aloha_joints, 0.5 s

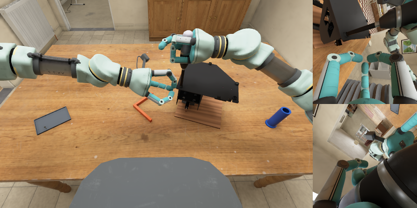R joints 68 44 -59 105 -53 41 14, 505 -16 372, 8 100 -3, -98 8 -17, 2, tips 0 0 136, -4 -3 82, 14 -16 79. L joints 98 35 -113 112 -9 15 -87, 451 -64 248, 0 -94 -34, 15 -33 93, 12, tips 0 14 133, 12 -7 133, -13 -7 133. Torso joints 329. Base. Camera 102 -1 598, 63 -1 -77, -1 -100 0
[1.703, 0.613, -1.972, 1.955, -0.150, 0.267, -1.517, 0.09, 0.000, 0.014, 0.133, 0.012, -0.007, 0.133, -0.013, -0.007, 0.133, 1.185, 0.772, -1.035, 1.837, -0.921, 0.722, 0.247, 0.01, 0.000, 0.000, 0.136, -0.004, -0.003, 0.082, 0.014, -0.016, 0.079, 0.329, 0.000, 0.000, 0.000]

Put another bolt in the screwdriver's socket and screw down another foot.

[1.703, 0.612, -1.972, 1.953, -0.150, 0.269, -1.517, 0.09, 0.000, 0.014, 0.133, 0.012, -0.007, 0.133, -0.013, -0.007, 0.133, 1.152, 0.765, -1.021, 1.833, -0.908, 0.718, 0.222, 0.03, 0.000, 0.000, 0.136, 0.009, 0.018, 0.023, -0.021, 0.003, 0.020, 0.329, 0.000, 0.000, 0.000]
